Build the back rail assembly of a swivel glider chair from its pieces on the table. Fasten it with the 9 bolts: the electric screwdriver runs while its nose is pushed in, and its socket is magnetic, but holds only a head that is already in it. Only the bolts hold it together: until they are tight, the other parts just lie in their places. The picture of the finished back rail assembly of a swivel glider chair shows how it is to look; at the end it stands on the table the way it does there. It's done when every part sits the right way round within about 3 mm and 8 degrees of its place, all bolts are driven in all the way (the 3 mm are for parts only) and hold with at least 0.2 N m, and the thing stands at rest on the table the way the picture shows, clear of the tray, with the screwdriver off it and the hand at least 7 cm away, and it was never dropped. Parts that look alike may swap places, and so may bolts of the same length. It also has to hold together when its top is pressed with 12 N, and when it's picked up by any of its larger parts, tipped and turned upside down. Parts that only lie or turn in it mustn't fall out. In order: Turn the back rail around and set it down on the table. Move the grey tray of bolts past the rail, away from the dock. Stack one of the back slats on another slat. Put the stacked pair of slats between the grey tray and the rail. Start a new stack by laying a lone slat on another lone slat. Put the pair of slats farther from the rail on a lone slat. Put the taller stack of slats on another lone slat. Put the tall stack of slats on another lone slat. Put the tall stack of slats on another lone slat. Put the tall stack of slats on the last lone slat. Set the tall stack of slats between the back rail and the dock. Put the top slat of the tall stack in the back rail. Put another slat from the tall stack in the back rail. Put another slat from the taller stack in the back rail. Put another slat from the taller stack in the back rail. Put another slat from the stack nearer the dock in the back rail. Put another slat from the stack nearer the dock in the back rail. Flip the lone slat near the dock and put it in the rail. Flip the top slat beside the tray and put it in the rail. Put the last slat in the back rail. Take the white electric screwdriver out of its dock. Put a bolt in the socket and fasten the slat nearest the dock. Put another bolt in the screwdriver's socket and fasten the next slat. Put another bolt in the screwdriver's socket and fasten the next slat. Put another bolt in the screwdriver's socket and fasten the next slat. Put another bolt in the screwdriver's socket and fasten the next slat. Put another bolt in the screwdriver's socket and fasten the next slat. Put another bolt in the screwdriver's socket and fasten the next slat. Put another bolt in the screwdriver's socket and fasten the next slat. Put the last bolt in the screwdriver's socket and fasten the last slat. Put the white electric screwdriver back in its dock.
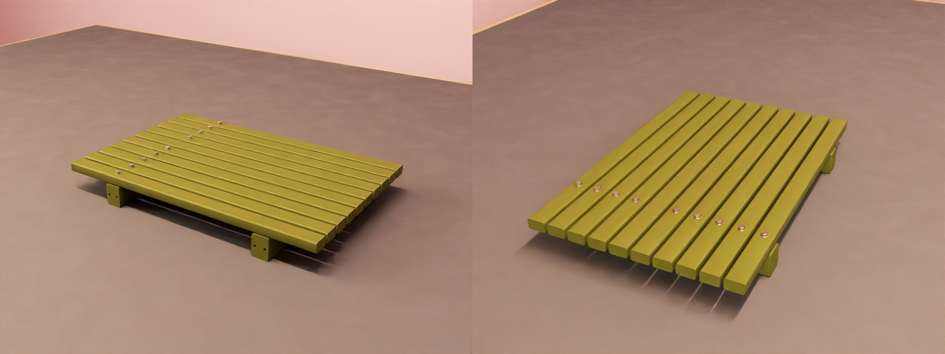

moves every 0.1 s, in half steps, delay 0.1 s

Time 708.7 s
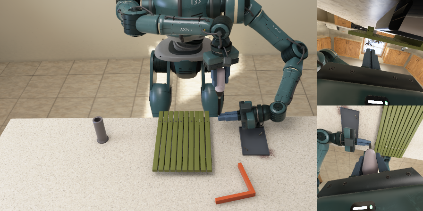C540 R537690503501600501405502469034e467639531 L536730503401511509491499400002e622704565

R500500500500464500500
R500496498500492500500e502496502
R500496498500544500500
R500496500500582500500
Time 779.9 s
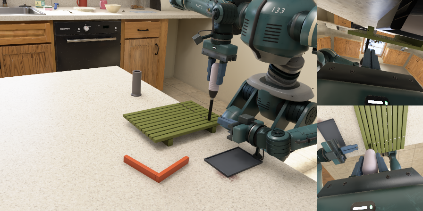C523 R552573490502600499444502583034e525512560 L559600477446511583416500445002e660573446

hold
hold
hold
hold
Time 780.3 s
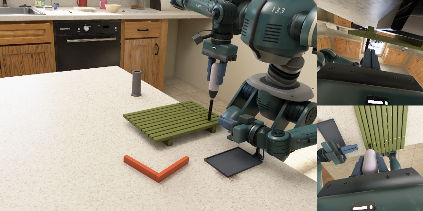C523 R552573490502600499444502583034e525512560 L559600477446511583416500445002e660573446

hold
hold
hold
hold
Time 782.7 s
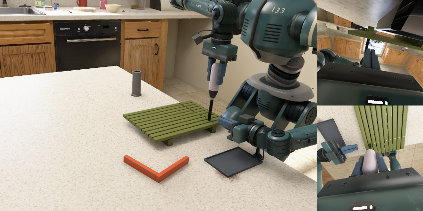C523 R552573490502600499444502583034e525512560 L559600477446511583416500445002e660573446

hold
hold
hold
hold
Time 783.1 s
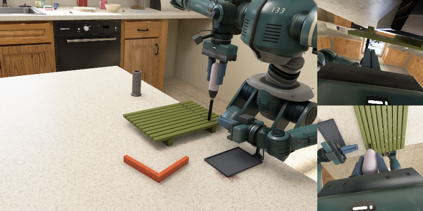C523 R552573490502600499444502583034e525512560 L559600477446511583416500445002e660573446

hold
hold
hold
hold
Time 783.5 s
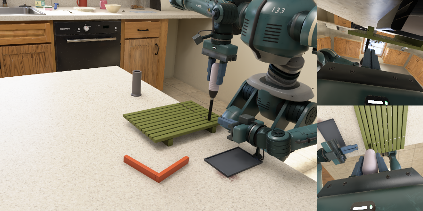C523 R552573490502600499444502583034e525512560 L559600477446511583416500445002e660573446

hold
hold
hold
hold
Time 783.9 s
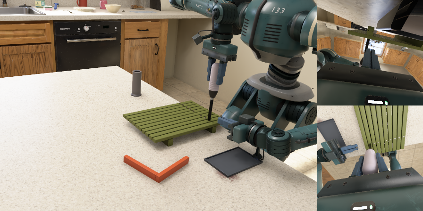C523 R552573490502600499444502583034e525512560 L559600477446511583416500445002e660573446

hold
hold
hold
hold
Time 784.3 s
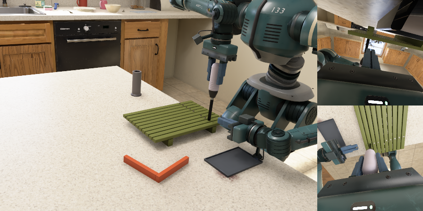C523 R552573490502600499444502583034e525512560 L559600477446511583416500445002e660573446

hold
R498506499
R498496499
R498482499
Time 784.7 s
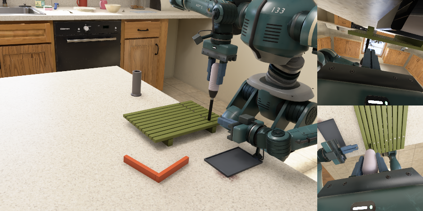C523 R552573490502600499444502583034e525512560 L559600477446511583416500445002e660573446

R500460497
R504434493
R511430478e525466482 L500500500
R517442460
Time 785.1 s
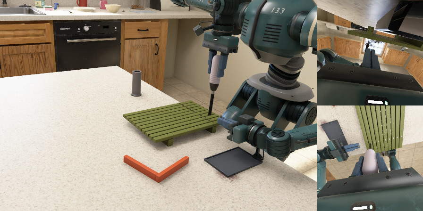C523 R552565490501600498444502583034e526509560 L559600477446511583416500445002e660573446

R518460455
R515476463
R508490478
R502498491
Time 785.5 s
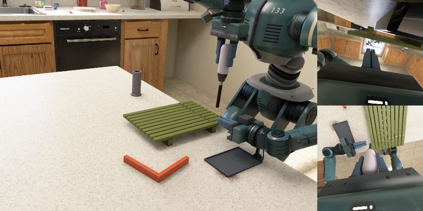C523 R556555481501600499444502583034e534505553 L559600477446511583416500445002e660573446

R498502499
R500504500
hold
hold
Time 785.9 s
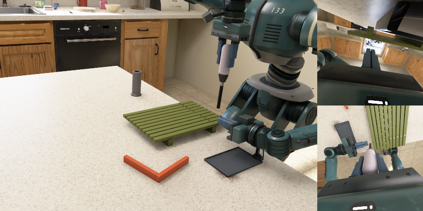C523 R556555480501600498444502583034e535505552 L559600477446511583416500445002e660573446

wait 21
R503500497
R508504491
R511510486
R511512483
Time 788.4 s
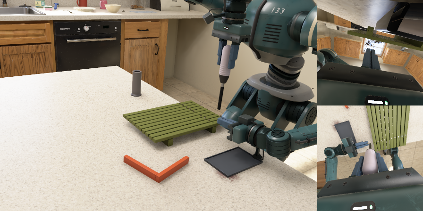C523 R557556479502600498444502583034e536506551 L559600477446511583416500445002e660573446

R507512488
R504512495
R500508500
hold
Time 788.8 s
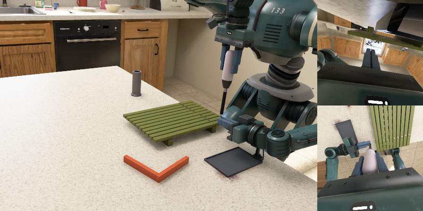C523 R559559476501600498444502583034e537508548 L559600477446511583416500445002e660573446

R501500498
R501502498
hold
R500500500
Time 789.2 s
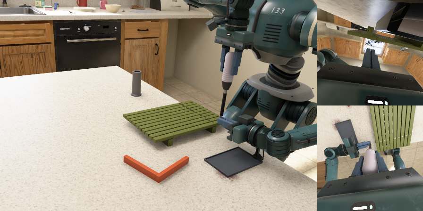C523 R559560476501600498444502583034e537508548 L559600477446511583416500445002e660573446

R500500500500492500500
R498500499500476500500e501498498
R498500499500466500500 L500498500
R501500498500464500500
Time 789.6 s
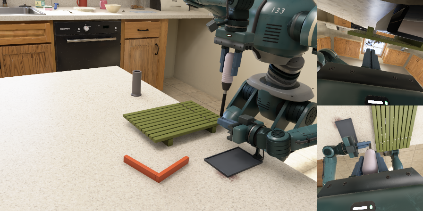C523 R559561476502600498440502580034e537508548 L559600477446511583416500445002e660573446

R503500500500464500500
R503500503500464500500
R500500503500464500500
R497500503500464500500
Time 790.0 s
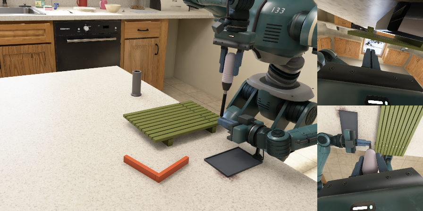C523 R559561476502600499418502558034e537509548 L559600477446511583416500445002e660573446

R497502500500464500500e500500500
R501502498500464500500
R501500498500494500500
R501500498500546500500
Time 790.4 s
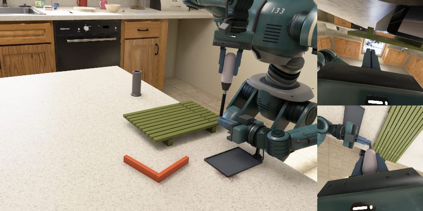C523 R559561476502600500406502533034e537510548 L559600477446511583416500445002e660573446

R500500500500580500500e502490501
R502500501500588500500
R502502501500592500500
R500502500500592500500e503490503
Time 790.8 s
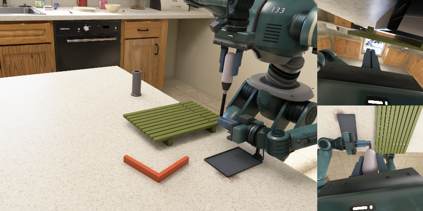C523 R559561476502600499433502574034e537508548 L559600477446511583416500445002e660573446

R500500500500590500500
R499500502500592500500
R499502502500548500500
R500502500500474500500e499500502
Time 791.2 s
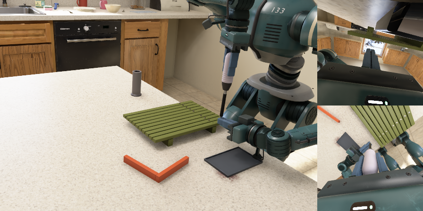C523 R559561476501600498496502600034e538506548 L559600477446511583416500445001e660573446

R500502500500426500500
R500502500500410500500
R500502500500406500500e497510500
R500502500500404500500
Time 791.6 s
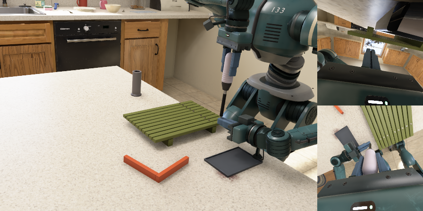C523 R559561476501600499457502590034e538508548 L559600477446511583416500445002e660573446

R501500498500424500500
R500500500500464500500
R502500501500490500500
hold
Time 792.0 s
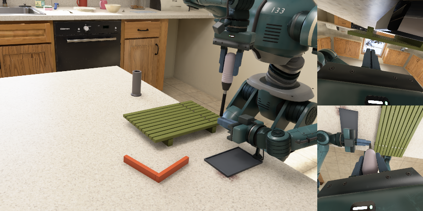C523 R559561476502600500418502557034e537509548 L559600477446511583416500445002e660573446

hold
R500502500
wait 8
R500500500500502500500
R500496500500508500500
R500494500500520500500
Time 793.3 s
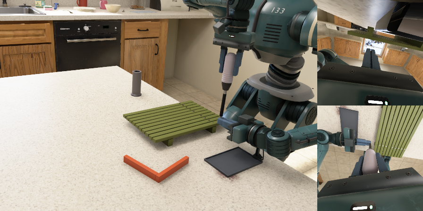C523 R559561476502600499418502557034e537509548 L559600477446511583416500445002e660573446

R500494500498542499500e500488503
R499496502498558499500
R499498502500544500500
R500500500500518500500
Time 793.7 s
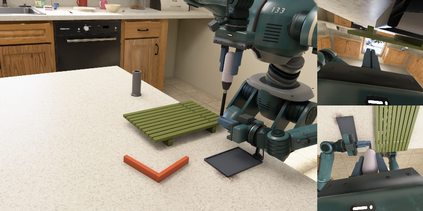C523 R559560476502600499433502574034e537508548 L559600477446511583416500445002e660573446

R500500500500506500500
R500500500500498500500
R500500500500484500500
R498500499500470500500
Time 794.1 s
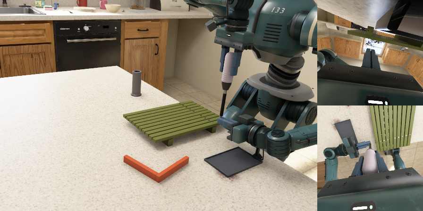C523 R559561476502600499444502583034e537508548 L559600477446511583416500445002e660573446

R500500497500464500500
R503500500500464500500
R504500501500464500500
R502500504500464500500e499498502
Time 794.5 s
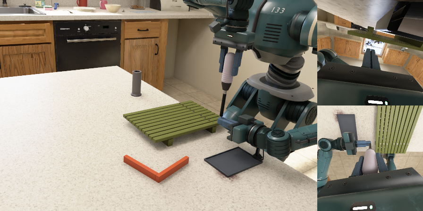C523 R559561476502600499425502566034e537509548 L559600477446511583416500445002e660573446

R499500504500464500500
R496498502500464500500
R497500500500464500500
R500500497500474500500
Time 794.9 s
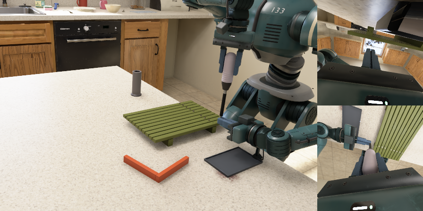C523 R559561476502600499411502546034e537510548 L559600477446511583416500445002e660573446

R501498498500518500500
R503498500500566500500e504488501
R502498501500588500500
R500496500500592500500
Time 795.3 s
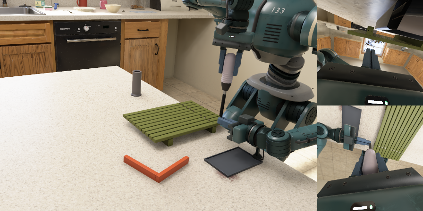C523 R559561476502600499416502554034e537509548 L559600477446511583416500445001e660573446

R500498500498590499500
R500498500498590499500e503486503
R500498500500590500500
R501498498500578500500
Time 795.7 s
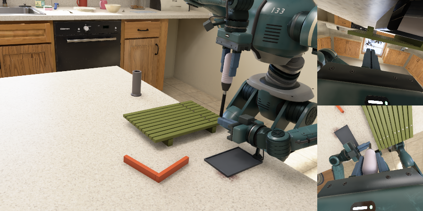C523 R559561477501600498470502595034e538507548 L559600477446511583416500445001e660573446

R500498500498512499500
R500498500498444499500e497504500
R500498500498416499500
R501498498500410500500
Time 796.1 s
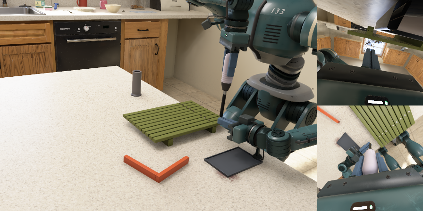C523 R559561477501600498481502598034e538507548 L559600477446511583416500445001e660574446

R501498498500406500500e497508497
R500498500500410500500
R502498501500442500500
R502498501500480500500
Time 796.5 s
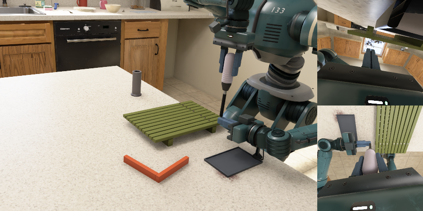C523 R559561476502600499423502563034e537509548 L559600477446511583416500445001e660573446

hold
R500496500
hold
hold
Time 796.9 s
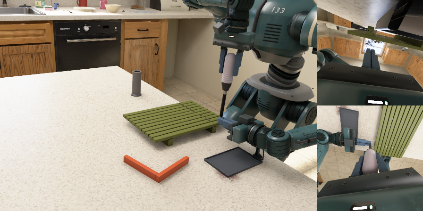C523 R559561476502600499417502556034e537509548 L559600477446511583416500445001e660573446

hold
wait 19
R500500500 L500500500500500500515
L500500500500500500511
hold
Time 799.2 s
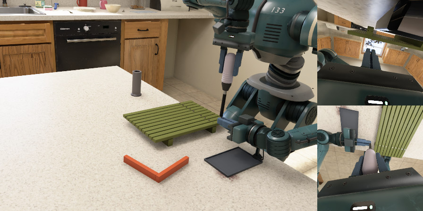C523 R559561476502600499417502556034e537510548 L559600477446511583416500445008e660573446

hold
hold
L508498491
L516496474500500500503
R498498506 L529492454497500497500
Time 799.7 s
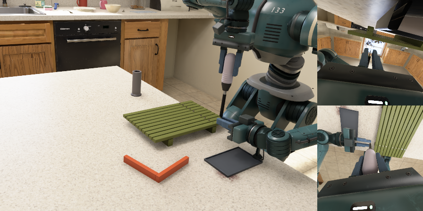C523 R559561476502600499417502556034e537510548 L560600476446511583416500445012e660573446

R493498512500504500500 L538486441494500495508
R485498524500520500500 L531484443483500489500
R479500535500540500500e472488531 L519482454471500482505
R479506535500548500500 L509480464463500475500
